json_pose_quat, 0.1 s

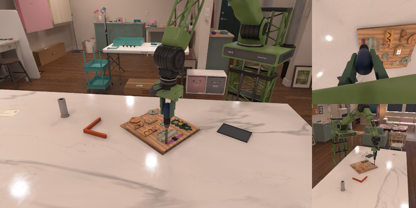R 936 74 166, 0 0 -100, 18 -98 0, 34. Base. Camera 1478 572 593, -62 -64 -45, -72 69 0
{"arm": {"position": [0.936, 0.074, 0.166], "rotation": [0.001, 0.996, 0.089, 0.002], "gripper": 0.034}, "base": [0.000, 0.000, 0.000]}

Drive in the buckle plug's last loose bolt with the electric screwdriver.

{"arm": {"position": [0.936, 0.074, 0.161], "gripper": 0.024}}
